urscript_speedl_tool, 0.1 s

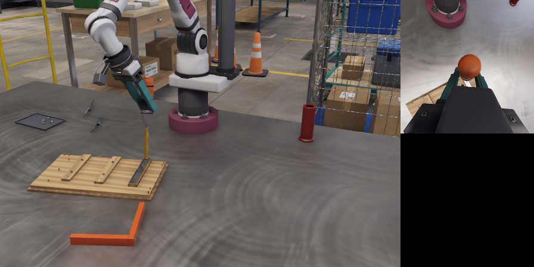R -145 388 1043, 37 90 24, 75 -13 -65, 34. Camera 1318, 0 41 91, 100 1 0

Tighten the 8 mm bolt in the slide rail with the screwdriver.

speedl(in_tool([-0.005, -0.002, 0.012, 0.00, 0.00, 0.00]), a=5)
rq_move(177)
